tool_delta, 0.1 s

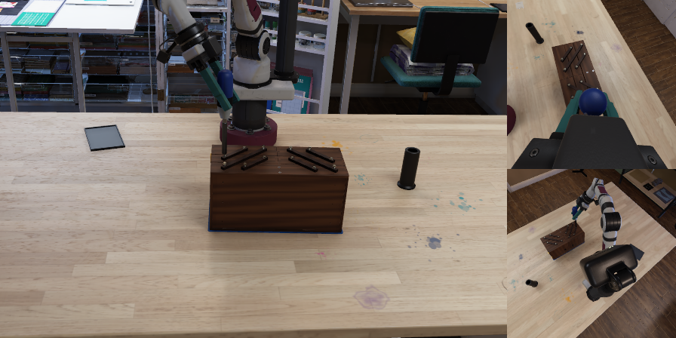R -28 512 1243, 54 82 -20, -36 0 -93, 35. Camera 808, 2 48 88, 100 -4 0

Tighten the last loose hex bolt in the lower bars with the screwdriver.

R498500503500500500490
